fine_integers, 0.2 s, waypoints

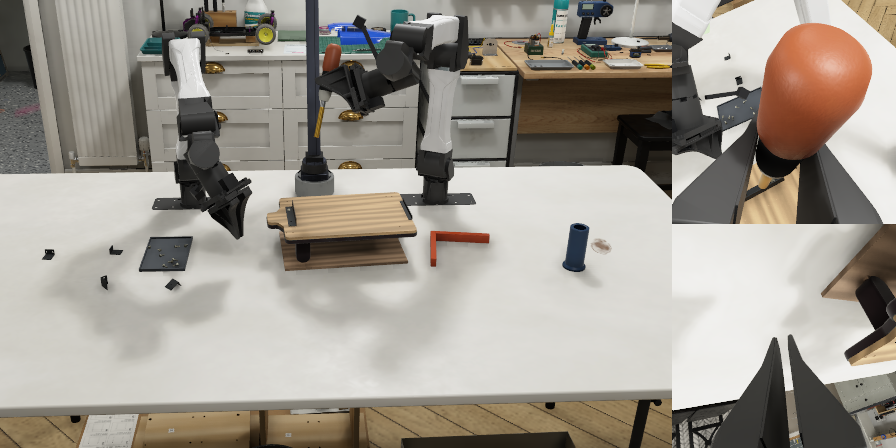R 389 -169 82, 29 51 -81, -70 69 19, 7. L 228 15 357, -22 -89 -39, -83 38 -41, 29. Camera 1876 -40 835, -90 5 -44, 5 100 0
38934,-16922,8198,-9277,24358,5428,717,22765,1493,35711,9087,-19642,11165,2950

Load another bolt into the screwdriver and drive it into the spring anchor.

38031,-23262,6047,-14051,23800,1965,1017,22765,1493,35711,9010,-19667,11196,1915
